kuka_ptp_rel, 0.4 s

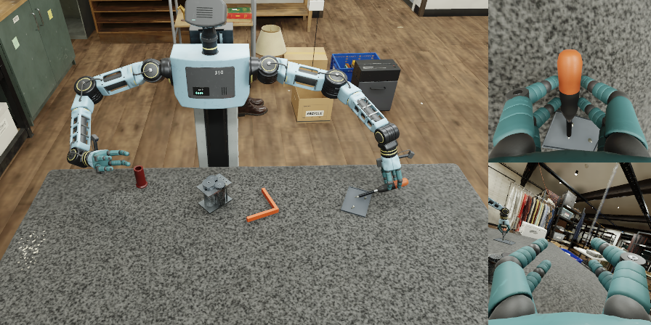R joints 30 79 -56 88 25 66 119, 503 -308 262, 47 83 30, 75 -56 36, 59, tips 19 -38 131, 19 37 131, -19 37 131, -19 -37 130. L joints 53 81 -66 55 84 -58 155, 431 718 72, 21 26 -94, 98 -5 20, 24, tips 18 20 131, 19 -20 130, -19 -20 130, -19 19 130. Torso joints 661. Base. Camera 1596 121 1146, -77 1 -63, 1 100 0

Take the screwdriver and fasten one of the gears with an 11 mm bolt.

R: GRIP(59.5)
L: PTP_REL {A1 -0.36, A2 0.18, A3 -0.15, A4 1.11, A5 -0.30, A6 0.31, A7 1.13}
L: GRIP(9.3)
